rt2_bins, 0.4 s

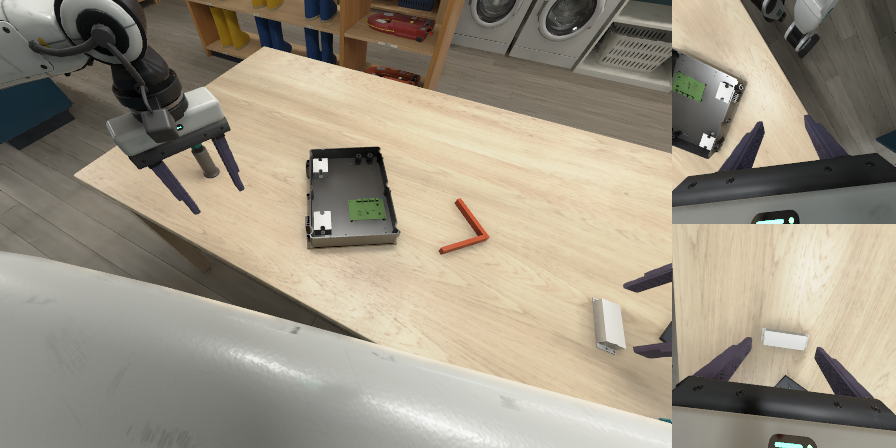R 383 -509 81, 0 -1 -100, 98 -18 0, 117. L 369 299 216, 0 0 -100, -79 61 0, 75. Base. Camera 138 17 571, 53 13 -84, 24 -97 0

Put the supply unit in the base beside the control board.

0 128 127 115 128 128 128 51 128 128 128 128 128 128 107 128 128 128
